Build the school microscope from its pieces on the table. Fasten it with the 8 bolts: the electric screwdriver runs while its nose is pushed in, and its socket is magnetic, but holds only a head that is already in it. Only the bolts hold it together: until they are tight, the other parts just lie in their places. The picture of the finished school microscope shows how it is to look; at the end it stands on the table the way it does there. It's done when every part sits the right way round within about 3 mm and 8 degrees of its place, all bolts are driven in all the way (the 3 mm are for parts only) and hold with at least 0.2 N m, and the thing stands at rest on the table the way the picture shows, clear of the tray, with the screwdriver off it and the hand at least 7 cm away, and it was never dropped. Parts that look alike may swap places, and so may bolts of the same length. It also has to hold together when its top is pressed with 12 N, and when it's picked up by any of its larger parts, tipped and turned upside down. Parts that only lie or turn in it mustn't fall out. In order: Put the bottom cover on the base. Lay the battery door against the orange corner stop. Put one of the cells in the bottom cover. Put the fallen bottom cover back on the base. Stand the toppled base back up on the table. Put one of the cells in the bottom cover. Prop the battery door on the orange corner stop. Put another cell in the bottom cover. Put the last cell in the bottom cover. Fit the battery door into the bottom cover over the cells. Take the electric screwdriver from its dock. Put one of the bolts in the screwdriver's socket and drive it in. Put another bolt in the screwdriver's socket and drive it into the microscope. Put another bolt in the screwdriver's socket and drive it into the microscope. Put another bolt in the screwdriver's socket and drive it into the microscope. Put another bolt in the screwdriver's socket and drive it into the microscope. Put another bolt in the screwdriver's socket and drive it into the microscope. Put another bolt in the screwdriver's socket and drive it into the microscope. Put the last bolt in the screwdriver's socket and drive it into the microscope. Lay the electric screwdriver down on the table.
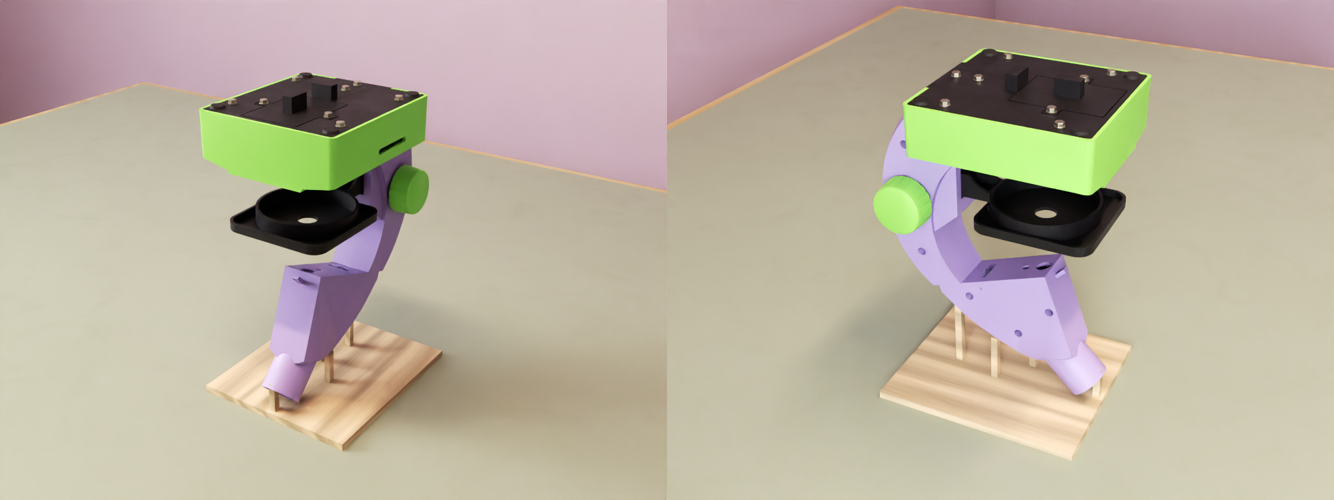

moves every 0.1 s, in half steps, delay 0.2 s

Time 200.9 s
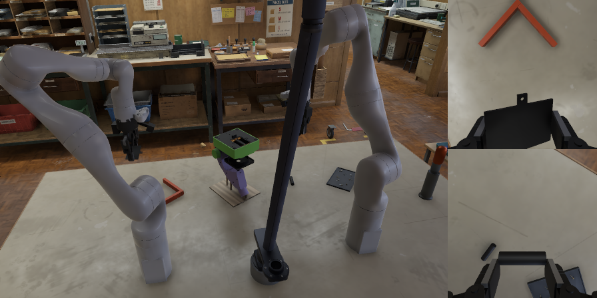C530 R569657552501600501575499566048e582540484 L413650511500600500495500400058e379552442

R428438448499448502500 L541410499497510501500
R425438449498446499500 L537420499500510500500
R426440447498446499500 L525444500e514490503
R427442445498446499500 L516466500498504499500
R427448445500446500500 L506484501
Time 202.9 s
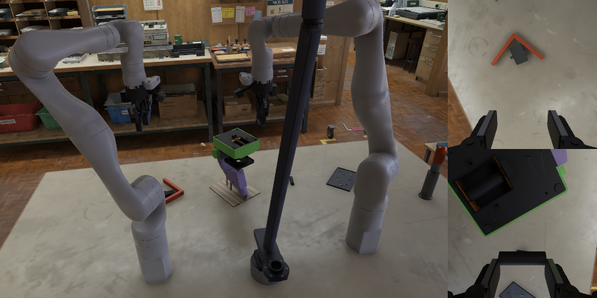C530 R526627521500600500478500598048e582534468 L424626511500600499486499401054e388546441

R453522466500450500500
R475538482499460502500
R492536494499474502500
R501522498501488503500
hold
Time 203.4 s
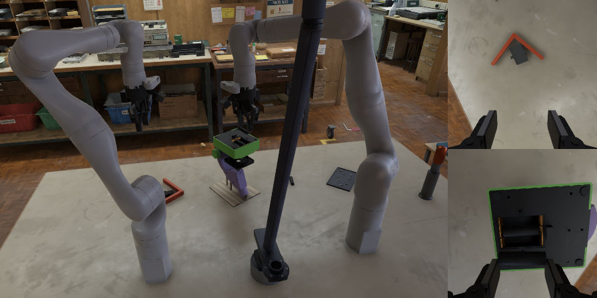C530 R515632513501600500442501581048e578536469 L424626511500600499486499401054e388546441

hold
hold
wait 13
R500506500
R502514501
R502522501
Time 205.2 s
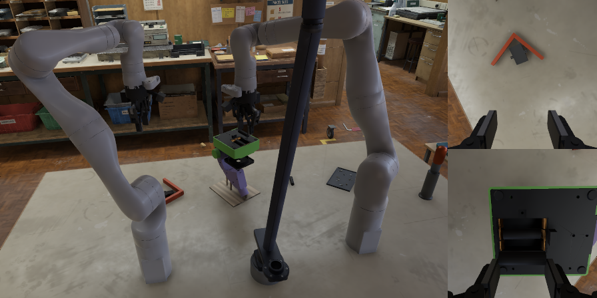C530 R515633513500600500441500581048e578535469 L424626511500600499486499401054e387546441

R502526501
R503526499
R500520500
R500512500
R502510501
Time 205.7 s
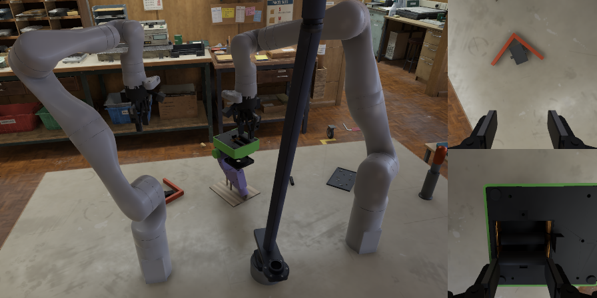C530 R516639513500600500441500581048e577536470 L424626511500600499486499401054e387546441

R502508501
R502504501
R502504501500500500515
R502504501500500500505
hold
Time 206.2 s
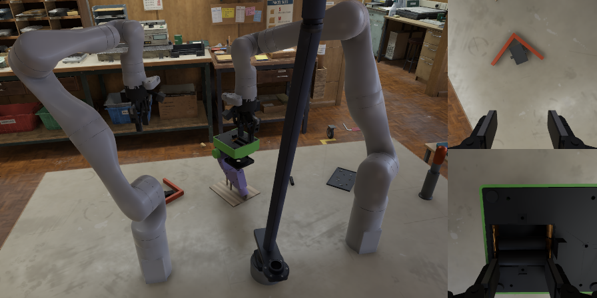C530 R515641513500600500441500581048e577536470 L424626511500600499486499401054e388546441

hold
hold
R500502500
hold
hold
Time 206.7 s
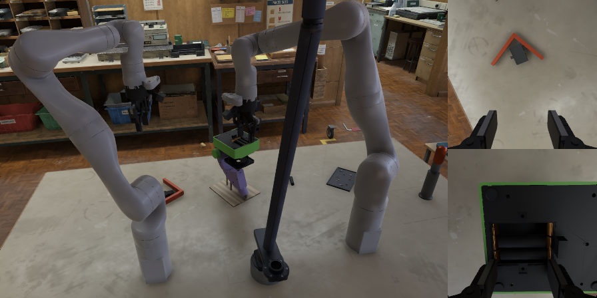C530 R516641513500600500441500581053e577536471 L424626511500600499486499401054e388546441

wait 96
R500500500 L500502500500498500466
R500490500 L502512501498488499500
R500474500 L504524500496476500500
R504448502500500500500 L509538500492462498500
R512432507500502500500e511492483 L513548500489452499500
R544434519500512500500 L512554499488448501500
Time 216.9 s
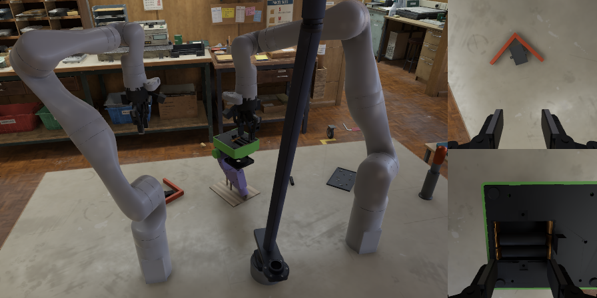C530 R516637513500600500441500581053e578535470 L424629511500600497498497400020e389545444

R575450529498522499500 L513552500488448501500
R594488541498528499500 L513552500488448501500
R590524539500528500500 L514552499487448502500
R583554540501528498500 L516552500488448505500e509510539
R574566535500526500511 L516552500488448505500
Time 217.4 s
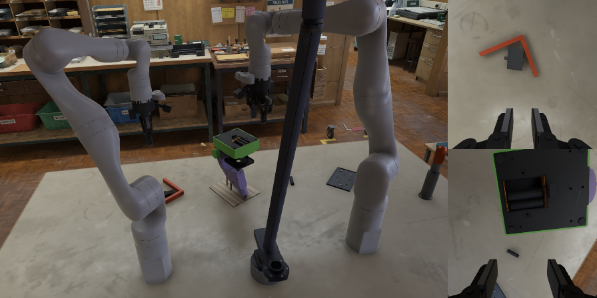C530 R532626520500600500455500589053e587532465 L428644511504599486546486412020e393547453

R571582533498526499500 L513552500487450507500
R564586529500526500500 L513550500486450509500
R555592525503524499500 L513550500486450509500
R551598520503524499500 L513550500486450509500
R548602516500524500500 L511552501485450510500
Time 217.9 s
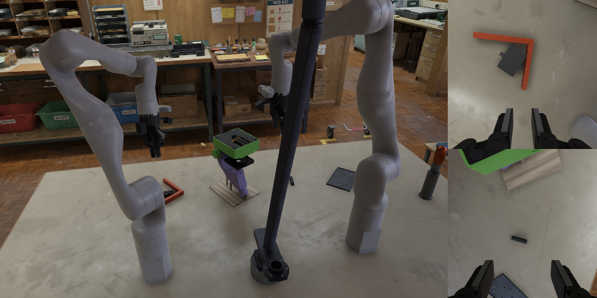C530 R551647529500600499478501598064e589533470 L432658510507597476582481446020e396550466

R543598514502526501500 L511554501484450512500e507526547
R538596513502524501500 L510554503486450513500
R532592512502522501500 L511552501485452515500
R520586509500520500500e471528550 L509552500485452515500
R510576503503518499500 L505552498485454515500
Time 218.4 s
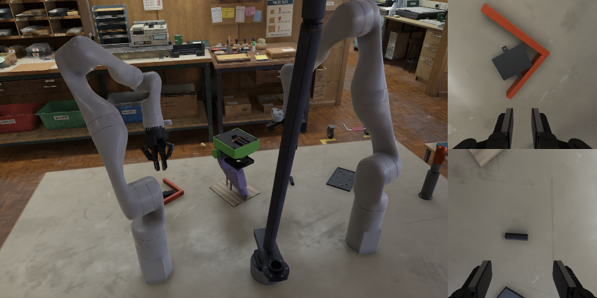C530 R563674533500600499501501600064e584539484 L435673511510594466599487493020e399557479

R502558501503514499500 L499544497486462513500
R500536500500508500500 L500532500490472510500
R497516501502504501500 L499516502496486507500
R500506500 L500506500499496502500
hold
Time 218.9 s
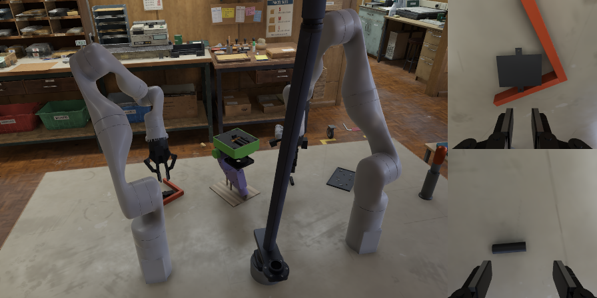C530 R565689534500600499514501599064e579545492 L435684511512590459596500528020e402563487

hold
L500498500
hold
hold
hold
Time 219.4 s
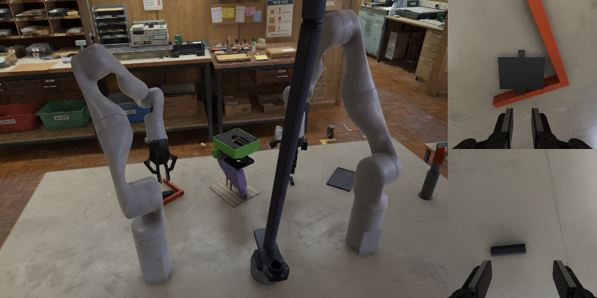C530 R565690534500600500514500599064e579545492 L436684511512590459596500529020e402563487

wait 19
R498502499500498500500 L501502498
R498508495500496500500 L501510494503500499500
R495518488498492499500 L501520489506500501500
R492530480500488500500 L503532481510500503500e495492488
R492536477499486502496 L505536478510500503500
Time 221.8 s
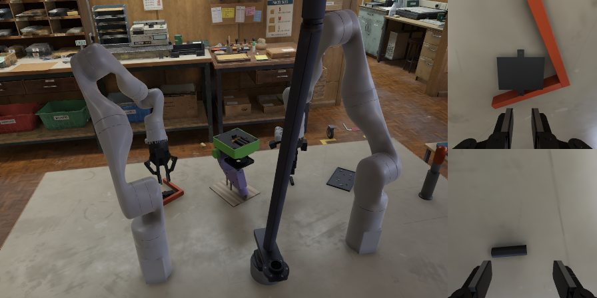C530 R564692533500600500511500599064e578545493 L436686509512591460596500529020e402563486

R494534481499490502500 L504534480506500501500
R498526492 L502526488504500500500
R497520496500498500500 L501522489
R499514497 L502518492
L501514494
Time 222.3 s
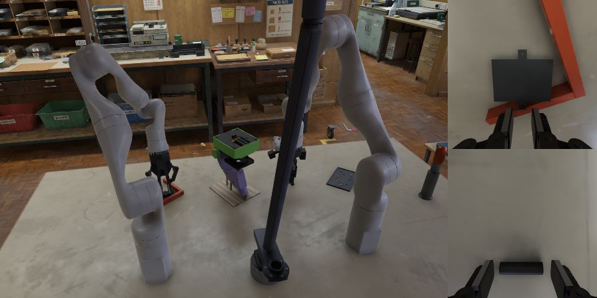C530 R563700529500600499503501600060e576549498 L437695505511593465596499529020e401563486

L502508496
hold
hold
R499500502500500500479
hold
R500500500
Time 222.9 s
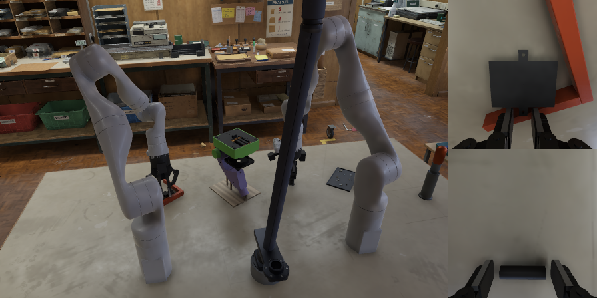C530 R563700529500600499503501600060e576549498 L437696504511593466596499529020e401563487

hold
hold
hold
L500502500500500500480
hold
hold
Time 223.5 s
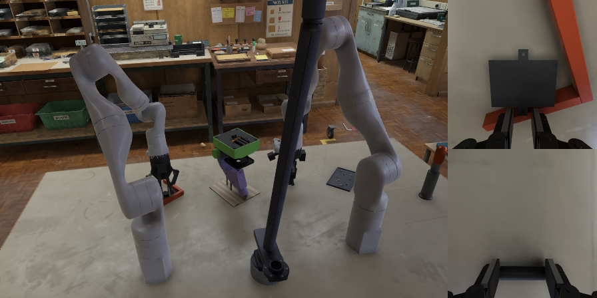C530 R563700529500600499503501600048e576549498 L437696504511593465596499529020e401563487

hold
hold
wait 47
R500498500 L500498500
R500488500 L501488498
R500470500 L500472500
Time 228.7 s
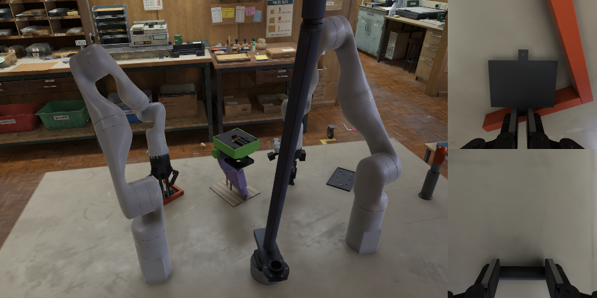C530 R563700529500600499503501600048e576549498 L437696504511593465596499529008e401563487

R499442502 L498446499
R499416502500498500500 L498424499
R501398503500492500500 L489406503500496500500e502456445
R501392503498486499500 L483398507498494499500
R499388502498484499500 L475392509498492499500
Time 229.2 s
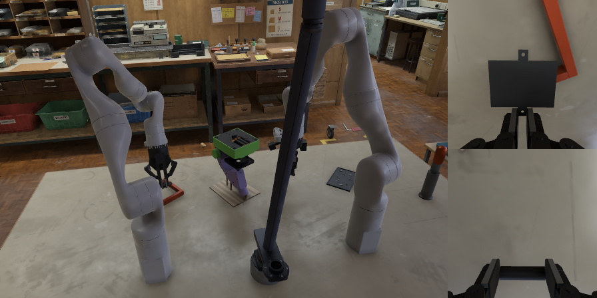C530 R563683529499600500501500600049e582540485 L436680504511594466595499530008e403554477

R498386504498484499500 L475392509498492499500
R498384504498484499500 L476392510498492499500
R499382502498484499500 L478392511497494501500e508478464
R495384497498484499500 L476392510497494501500
R489388492498482499500 L475394509498492499500
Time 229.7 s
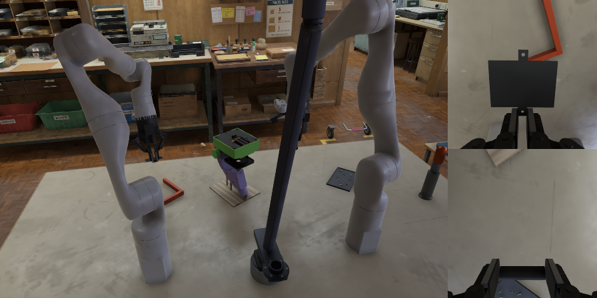C530 R562651530499600500486500599048e593532468 L430651507513594468593499536008e405544462

R470396484498480499500 L477404508498492499500
R447404476498478499500 L480416508
R424426469499478497500 L486442506496496500500
R410450466499478497500 L493464505
R397476459498480499500e462506512 L496486503498498499500
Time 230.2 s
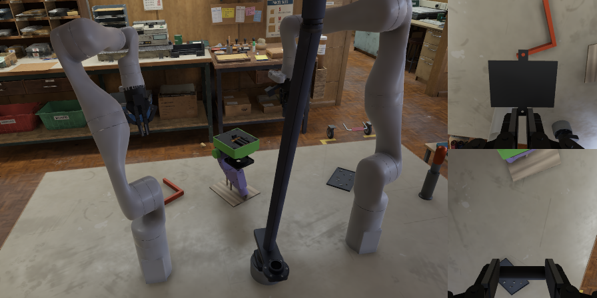C530 R552625525500600500468500595048e596530460 L424627509515594468591499542008e408541457

R392492456498482499500 L497496501
R390502455500482500500
R393506459500484500500
R395506455499484502500
R399508455499484502500
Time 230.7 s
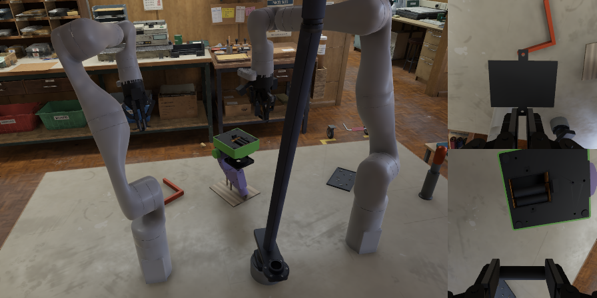C530 R524622514501600500452501588048e584533465 L424625509516593467591499542008e408541457

R419528464500484500500
R444550477500484500500
R472552489499488502500
R493536496501494503500
R502518501
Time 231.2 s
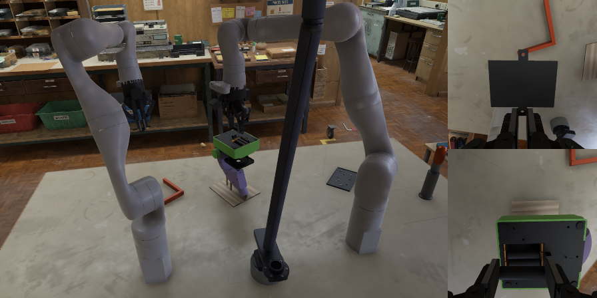C530 R505630506501600499441501580048e572537469 L424625509516593467591499542008e408541457

hold
hold
hold
hold
hold
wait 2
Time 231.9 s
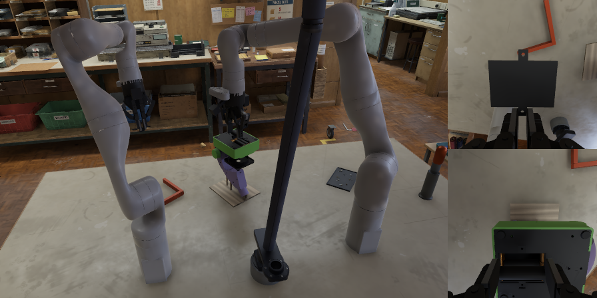C530 R505633506500600500440500580048e573537469 L424625509516593467591499542008e408541457

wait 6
R502510501
R501520503
R501526503
R501526503
R502524501
R500518500
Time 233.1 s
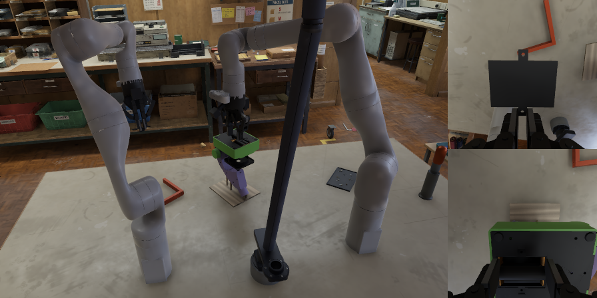C530 R506637506500600500440501580048e572538470 L424625509516593467591499542008e408541457

R498510499
R498508499
hold
R500502500500500500515
R500502500500500500505
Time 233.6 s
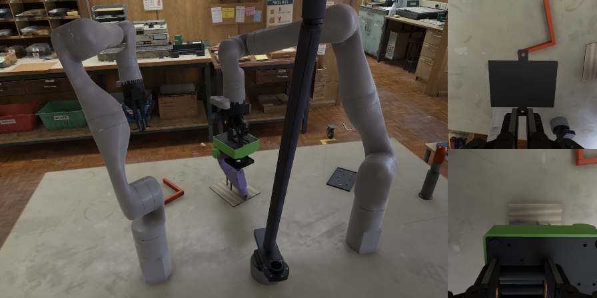C530 R505641506500600500440500580048e572538471 L424625509516593467591499542008e408541457

hold
hold
hold
R500500500
hold
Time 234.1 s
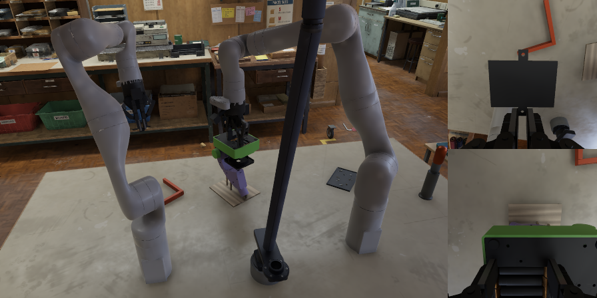C530 R505641506500600500440500580053e572538471 L424625509516593467591499542008e408541457

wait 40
R500498500 L502500501
R500488500 L511496501501500494500
R500474500 L526492502502502488500
R504450502 L548486503506502476500
R511436506499500502473 L570480501508502464500e480500483
R518442514496506520500 L579478501511500458500
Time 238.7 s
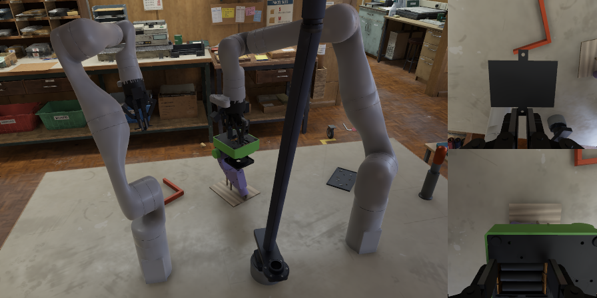C530 R506637506500600500440500580053e573537470 L428624509522592468591493541008e407541456

R525462518491512538500 L580478502511500458500
R529474522491516547500 L580478504511500458500
R530474520489514546500 L578478503513500459500
R532474521489514542500 L578480503514498460500e474504477
R532476521488512539500 L576480502514498460500
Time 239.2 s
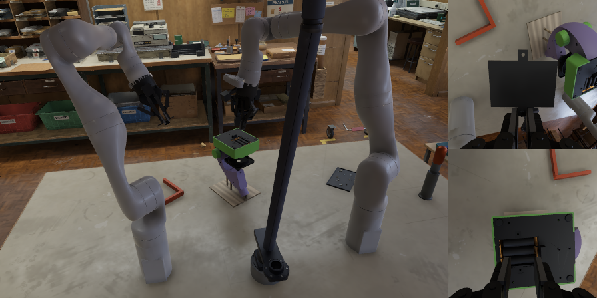C530 R511625510473596496448489585026e593531462 L449619510553582476582458538008e403541451

R530476520488512539500 L572480502515498463500
R532478521487512541500 L572480502515498463500
R532478521486510540500e530498498 L572480500515496463500
R533478524486510540500 L572480500516494461500
R533474524482510543500 L577476500519494460500
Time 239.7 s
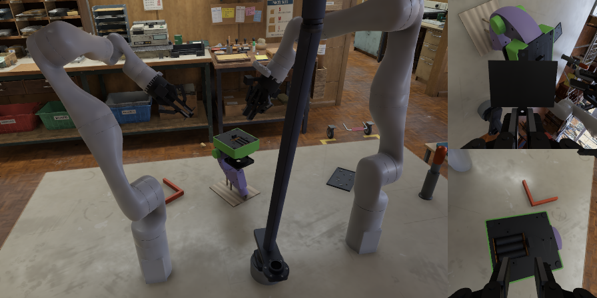C530 R519618515440580491463482591026e603529457 L469613511578562487562428531008e397542446

R533472527480510546500 L585474502523494458500
R535470528479510548500 L587476503523492456500
R531470523480508546500 L580478504521490461500
R529474522480506542500 L570482505518488466500e443546526
R517480518481504540500 L561486505518490471500
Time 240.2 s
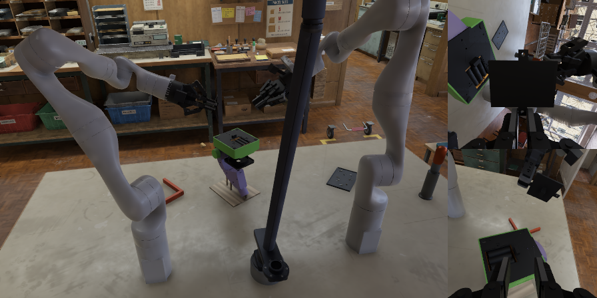C530 R528610522413548488479486597026e608531466 L491607511595530499530406517008e387548448

R504484514481502540500 L552490505516490474500
R494486508482502538500 L550494504515492476500e442578558
R486490501482500534500 L544496503511492479500e443588560
R477494497483500532500 L533498502508494484500
R479498498488500523500 L519498499505496491500
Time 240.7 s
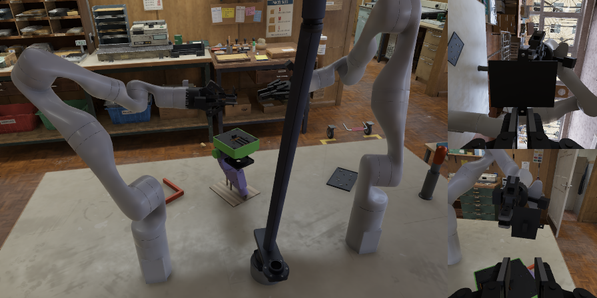C530 R530604526402514486486495599026e613537484 L507604513599506510505400504008e372567461

R489500499494500511500 L508500498
hold
hold
hold
hold
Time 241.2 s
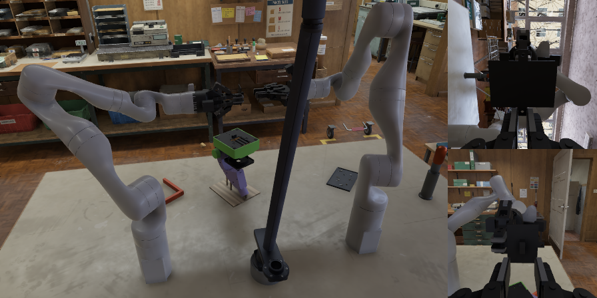C530 R527604525401500486486500599026e614540491 L510604513599500512499400501008e369572465

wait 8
R495500497
R486502497
R473502495500500500496
R462502495498502499500
R458500494
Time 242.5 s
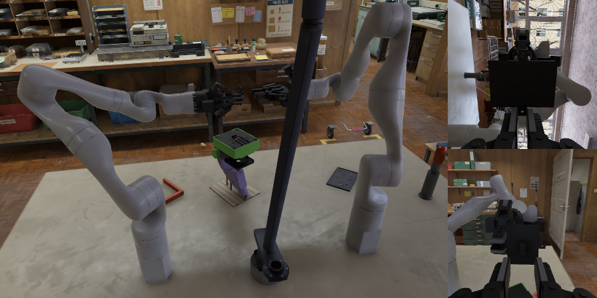C530 R524604525401500486486500599026e613541491 L510604513599500512500400501008e369572465

R463498494
R472500497
R480500496
R488500498
hold
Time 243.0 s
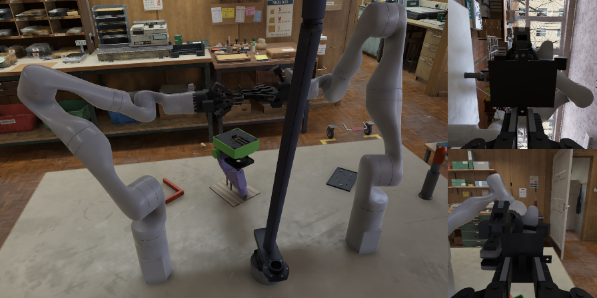C530 R515604523401500486486501599022e609540491 L510604513599500512500400501008e370572465

hold
R500500500500502500478
hold
hold
hold
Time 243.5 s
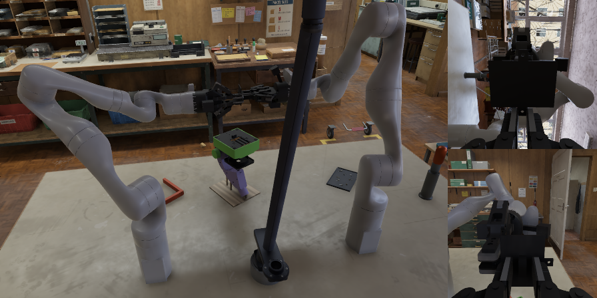C530 R514604523401500487487501599007e609540490 L510604513599500512500400501008e369572465

hold
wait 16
L500500500500500500515
hold
hold
hold
